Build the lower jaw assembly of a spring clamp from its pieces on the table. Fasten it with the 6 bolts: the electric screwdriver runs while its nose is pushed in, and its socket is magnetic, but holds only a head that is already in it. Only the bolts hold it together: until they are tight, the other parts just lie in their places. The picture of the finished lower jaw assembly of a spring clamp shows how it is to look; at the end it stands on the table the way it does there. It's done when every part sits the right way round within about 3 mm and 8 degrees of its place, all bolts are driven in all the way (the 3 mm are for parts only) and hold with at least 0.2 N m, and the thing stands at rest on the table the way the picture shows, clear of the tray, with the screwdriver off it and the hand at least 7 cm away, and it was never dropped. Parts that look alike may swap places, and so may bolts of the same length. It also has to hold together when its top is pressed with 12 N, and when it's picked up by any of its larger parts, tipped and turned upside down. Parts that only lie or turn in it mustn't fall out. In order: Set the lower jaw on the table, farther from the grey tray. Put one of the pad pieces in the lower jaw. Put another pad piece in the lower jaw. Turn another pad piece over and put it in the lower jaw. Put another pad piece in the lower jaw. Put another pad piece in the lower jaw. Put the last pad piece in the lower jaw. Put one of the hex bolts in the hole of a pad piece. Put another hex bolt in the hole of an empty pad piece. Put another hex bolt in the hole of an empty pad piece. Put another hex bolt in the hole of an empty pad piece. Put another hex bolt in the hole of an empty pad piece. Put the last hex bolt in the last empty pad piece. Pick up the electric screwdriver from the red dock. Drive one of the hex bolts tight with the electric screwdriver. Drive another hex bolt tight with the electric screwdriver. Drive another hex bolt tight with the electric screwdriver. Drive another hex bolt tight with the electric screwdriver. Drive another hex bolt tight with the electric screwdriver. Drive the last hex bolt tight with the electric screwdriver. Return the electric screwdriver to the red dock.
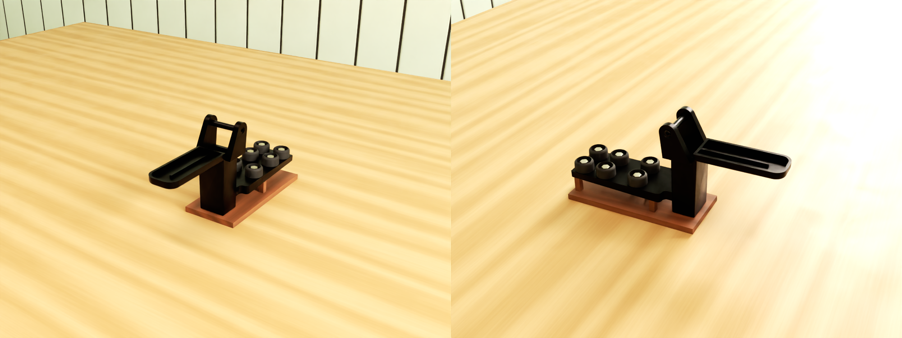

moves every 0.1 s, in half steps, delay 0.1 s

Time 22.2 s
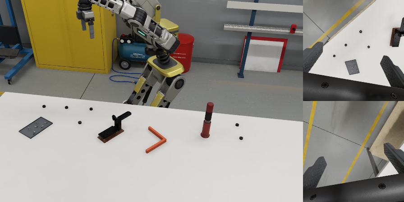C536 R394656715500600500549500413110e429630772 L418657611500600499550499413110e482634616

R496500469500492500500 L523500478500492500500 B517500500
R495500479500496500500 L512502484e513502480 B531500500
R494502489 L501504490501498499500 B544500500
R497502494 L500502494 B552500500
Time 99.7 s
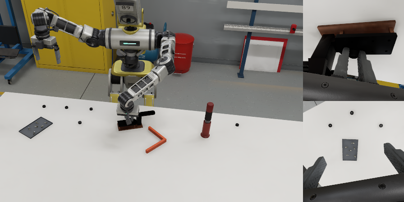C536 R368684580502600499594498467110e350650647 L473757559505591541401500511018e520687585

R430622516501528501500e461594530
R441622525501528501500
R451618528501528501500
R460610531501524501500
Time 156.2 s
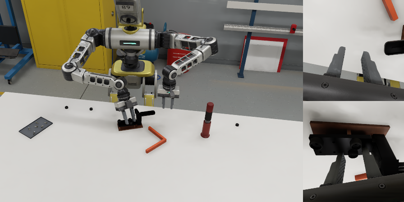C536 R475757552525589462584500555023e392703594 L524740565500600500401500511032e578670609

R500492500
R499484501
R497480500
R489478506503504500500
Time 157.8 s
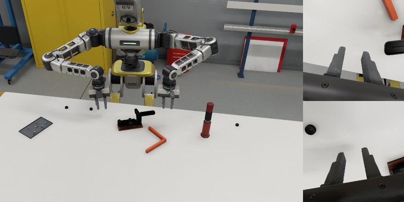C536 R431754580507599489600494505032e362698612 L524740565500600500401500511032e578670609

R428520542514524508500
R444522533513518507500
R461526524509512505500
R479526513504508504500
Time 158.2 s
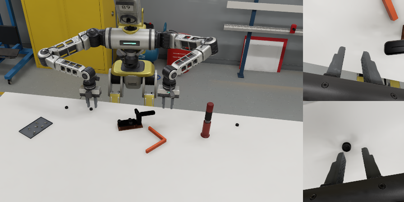C536 R416759589501600499599499488032e353697622 L524740565500600500401500511032e578670609

R492524506
R499520501
R501514501
hold
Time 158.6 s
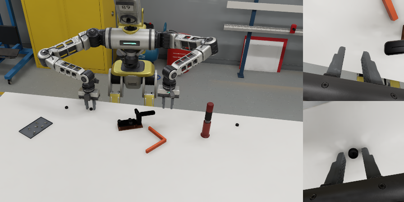C536 R414764590499600500599501486032e352699624 L524740565500600500401500511032e578670609

hold
hold
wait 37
R500502500500500500477
hold
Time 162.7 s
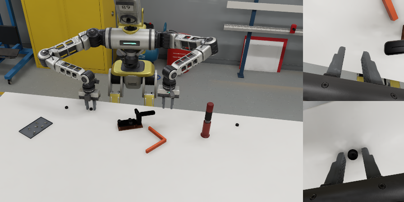C536 R415764590499600500599501486029e352699624 L524740565500600500401500511032e578670609

hold
R500500500
hold
R500496500
R500490500
R508480494500506500500
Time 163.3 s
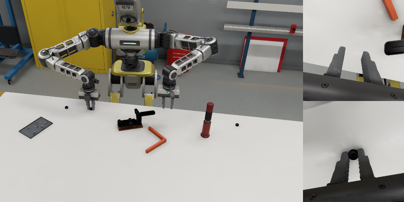C536 R415764590499600500599501486018e352699624 L524740565500600500401500511032e578670609

R521474487500514500500
R537472475500524500500
R555472464500536500500
R571478454500546500500e559502432
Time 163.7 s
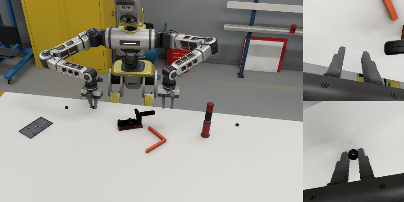C536 R421758586499600500596500472018e355699620 L524740565500600500401500511032e578670609

R580484449500552500500
R583486446500556500500
R585486445499558499500
R584486442497558500500
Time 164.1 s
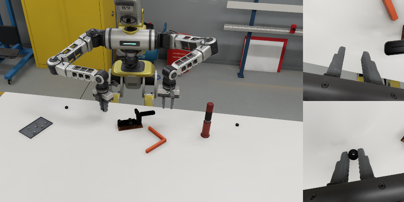C536 R438754575499600501577501436018e370700604 L524740565500600500401500511032e578670609

R586486443497558500500
R583490446499556499500
R576494451499550499500
R562498460499542499500
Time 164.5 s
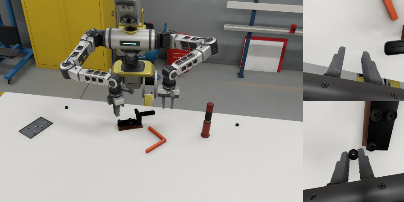C536 R457752562499600501542501409018e390700594 L524740565500600500401500511032e578670609

R544504470499530499500
R523510481499518499500
R507514493
R500510500499502501500
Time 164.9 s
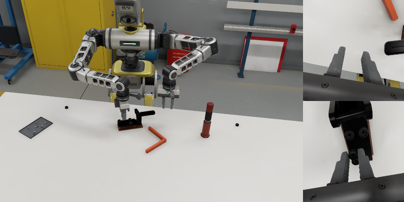C536 R465753557500600501524501403018e402700591 L524740565500600500401500511032e578670609

hold
R500500500500500500500
hold
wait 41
R500504500
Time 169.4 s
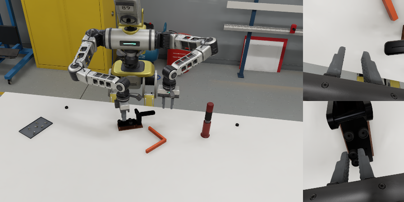C536 R465754557499600500523500403018e402701591 L524740565500600500401500511032e578670609

R500508500
R499512501
R499512501
R497510500
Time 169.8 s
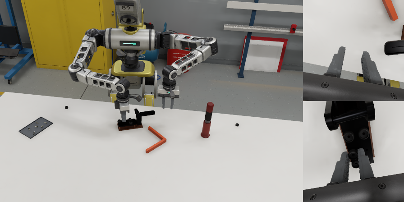C536 R465756557499600500523500403018e402702591 L524740565500600500401500511032e578670609

R499508499
hold
hold
hold
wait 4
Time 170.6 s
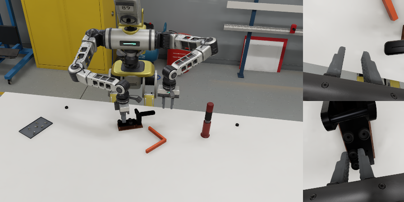C536 R465757557499600500523500403018e402702591 L524740565500600500401500511032e578670609

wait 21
R500500500500500500515
R500500500500500500505
hold
hold
hold
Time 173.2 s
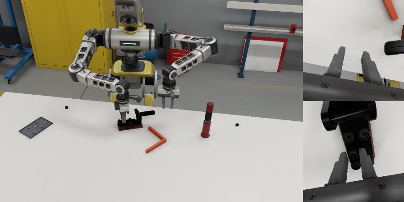C536 R465757557499600500523500403023e402702591 L524740565500600500401500511032e578670609

R500496500
R500490500
R500482500
R496476502
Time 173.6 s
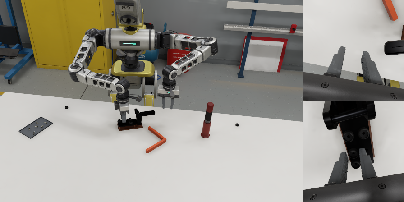C536 R465755557499600500523500403023e402702591 L524740565500600500401500511032e578670609

R485474505500498500500
R471478511500496500500
R451488523500492500500
R433496530500490500500
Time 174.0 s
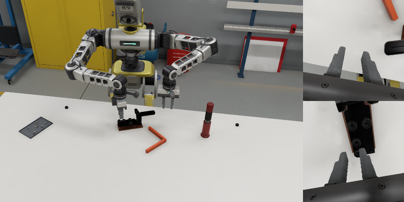C536 R460750559499600500525500403023e398700591 L524740565500600500401500511032e578670609

R415502535500488500500
R405506537503488500509
R402506537503488500500
R404506536500488500500
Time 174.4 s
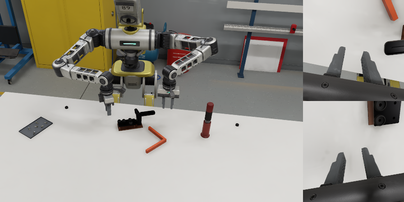C536 R441751567500600500534500406032e380700598 L524740565500600500401500511032e578670609

R404512536500488500500
R401518536501486501500
R402516534501486501500
R402510534501488501500
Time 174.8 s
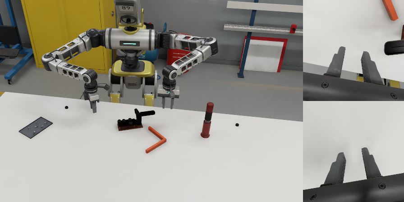C536 R419754575500600500544500410032e361699613 L524740565500600500401500511032e578670609

R403508533500488500500
R405510534500488500500
R405508537501488501500
R408506537501488501500
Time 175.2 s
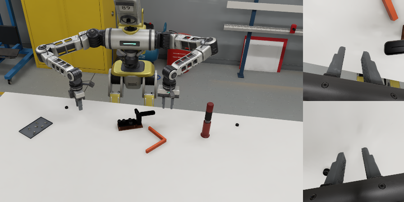C536 R398756583500600500552500414032e348696631 L524740565500600500401500511032e578670609

R418508535500488500500
R430514531500490500500
R446520523500492500500
R462524517
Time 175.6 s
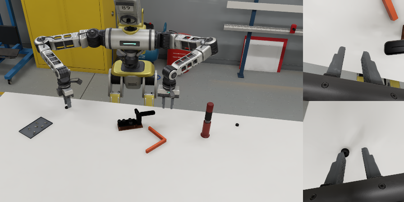C536 R381758590500600500559500419032e341691648 L524740565500600500401500511032e578670609

R480524509501498501500
R494522503
R500516500
R500510500
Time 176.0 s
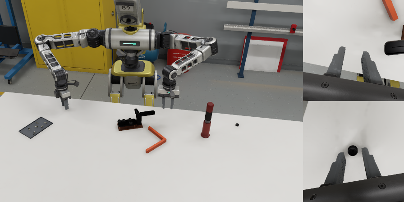C536 R377763592499600500560501420032e341690652 L524740565500600500401500511032e578670609

hold
R500502500
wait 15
R500500500500500500477
hold
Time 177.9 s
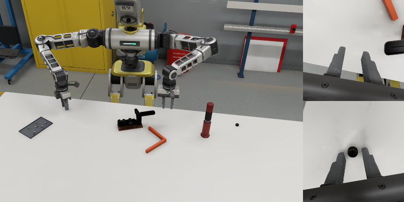C536 R377764592499600500560501420032e341690651 L524740565500600500401500511032e578670609

hold
hold
hold
R500494500
R501488499
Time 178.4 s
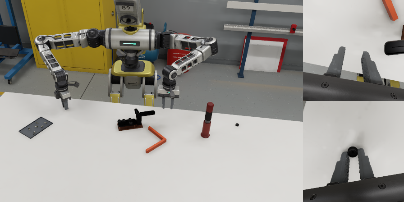C536 R377764592499600500560501420018e341690651 L524740565500600500401500511032e578670609

R510482493
R522478488500498500500
R542478482500494500500
R559480478500492500500
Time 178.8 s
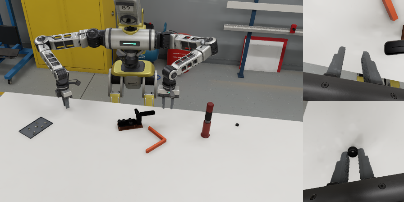C536 R380760590499600500561501421018e341691650 L524740565500600500401500511032e578670609

R574484471500490500500e520514434
R584486463500490500500
R586490458500488500500
R588494456499488499500
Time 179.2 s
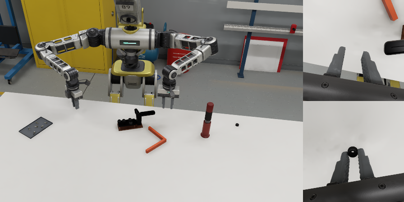C536 R397756583499600501567501426018e346694636 L524740565500600500401500511032e578669609

R586498458499488499500
R586498460500488500500
R586494460500488500500e561508426
R585492459500490500500
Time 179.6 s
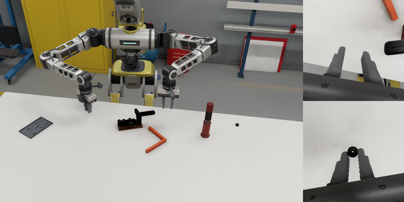C536 R417756573499600500574501433018e357699618 L524740565500600500401500511032e578669609

R586490458499490499500
R586492458499488499500
R584494458499488499500
R582492456500488500500
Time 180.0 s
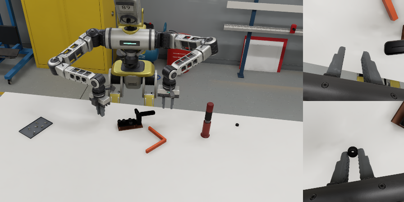C536 R436754564500600501579501439018e372700603 L524740565500600500401500511032e578670609

R585492456500488500500
R588494459499490499500
R582496462497490500500
R572498466497490500500
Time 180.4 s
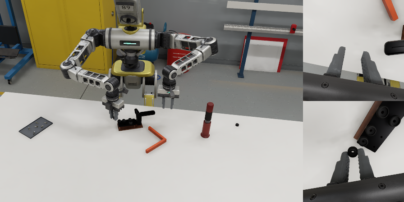C536 R455752554499600501584501446018e391699593 L524740565500600500401500511032e578670609

R554504474499492499500
R536508482
R520508491499498499500
R507508498
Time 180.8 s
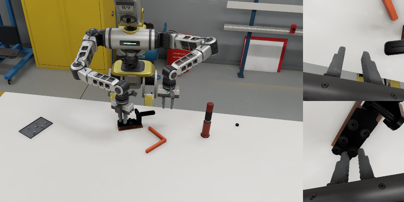C536 R465753549500600500587500450018e405699590 L524740565500600500401500511032e578670609

R500506500
hold
hold
hold
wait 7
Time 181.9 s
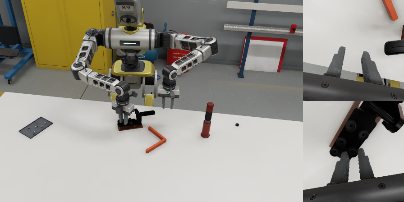C536 R466754549500600500587500450018e406699590 L524740565500600500401500511032e578670609

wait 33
R501502501
R503506500
R503510500
R500512500
R500512500
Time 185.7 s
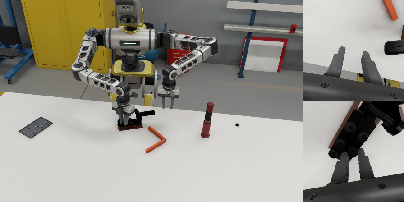C536 R466756549500600500587500450018e407700590 L524740565500600500401500511032e578670609

R500508500
R500504500
hold
hold
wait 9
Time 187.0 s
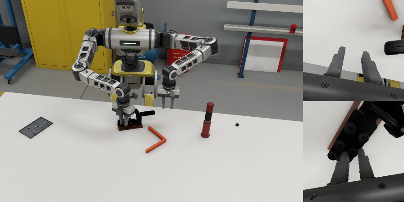C536 R466757549500600500587500450018e407700590 L524740565500600500401500511032e578670609

hold
hold
hold
hold
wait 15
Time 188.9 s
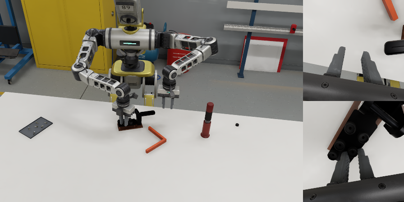C536 R466757549500600500587500450018e407700590 L524740565500600500401500511032e578670609

hold
hold
hold
hold
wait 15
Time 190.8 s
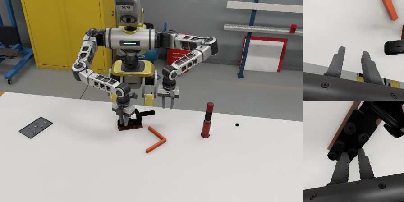C536 R466757549500600500587500450018e407700590 L524740565500600500401500511032e578670609

hold
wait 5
R500502500500500500515
R500502500500500500505
hold
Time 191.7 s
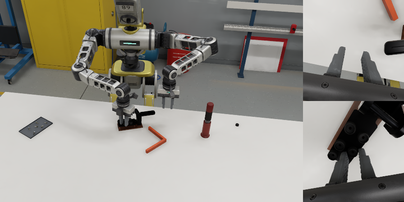C536 R466757549500600500587500450033e407700590 L524740565500600500401500511032e578670609

hold
R500498500 L507496498500498500500
R500494500 L517492499500496500500
R500486500 L532486498500492500500
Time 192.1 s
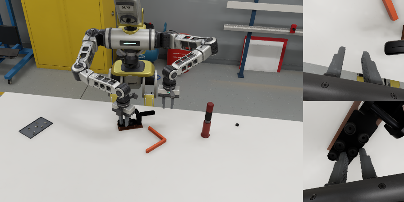C536 R466757549500600500587500451023e407700590 L525740565500600500401500511032e579670610

R499478501 L549482497500486500500
R489472503 L566482496500480500500
R476470505 L582486494500476500500
R458472513 L590488494500474500500
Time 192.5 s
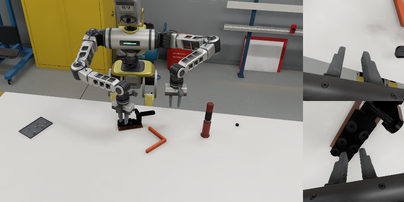C536 R465753550500600500587500450023e405698590 L535736564500600500400500500032e584670616

R436476522 L593492497500472500500e528506546
R417480527501500501509 L593498497500474500500
R406480533 L592502498500474500500
R403482533 L593506497500474497500
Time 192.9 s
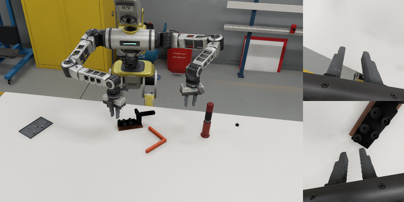C536 R452747554500600500587500450032e391696593 L556734563499600500402499480032e591672626

R401484530 L597508495500474497500
R398486530 L599512494501474499500
R399488532 L599518494500474500500
R409488530 L595522495499472499500e503504508
